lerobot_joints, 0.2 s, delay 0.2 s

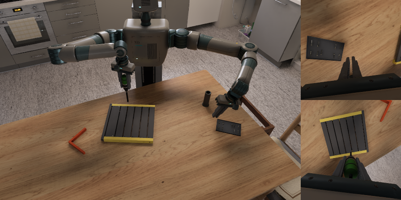R joints 106 34 -83 128 -70 93 -64, 431 -110 225, 0 1 -100, -34 -94 -1, 37. L joints 90 73 -92 99 -73 84 31, 528 441 80, -8 -30 -95, 11 -95 29, 9. Torso joints 588. Base. Camera 1431 92 1114, -70 -4 -71, -4 100 -2
{"right_j1.pos": 106.2, "right_j2.pos": 33.6, "right_j3.pos": -83.4, "right_j4.pos": 128.0, "right_j5.pos": -70.2, "right_j6.pos": 93.1, "right_j7.pos": -64.1, "right_grip.pos": 29, "left_j1.pos": 89.8, "left_j2.pos": 72.5, "left_j3.pos": -92.1, "left_j4.pos": 98.9, "left_j5.pos": -72.6, "left_j6.pos": 84.1, "left_j7.pos": 30.9, "left_grip.pos": 7, "t1.pos": 588.0, "forward.pos": 0.0, "left.pos": 0.0, "turn_left.pos": 0.0}

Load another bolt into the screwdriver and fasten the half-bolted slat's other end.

{"right_j1.pos": 102.9, "right_j2.pos": 36.3, "right_j3.pos": -85.2, "right_j4.pos": 131.9, "right_j5.pos": -74.0, "right_j6.pos": 91.9, "right_j7.pos": -63.5, "right_grip.pos": 21, "left_j1.pos": 88.9, "left_j2.pos": 74.5, "left_j3.pos": -95.6, "left_j4.pos": 104.2, "left_j5.pos": -91.3, "left_j6.pos": 83.1, "left_j7.pos": 15.5, "left_grip.pos": 8, "t1.pos": 591.9, "forward.pos": 0.0, "left.pos": 0.0, "turn_left.pos": 0.0}
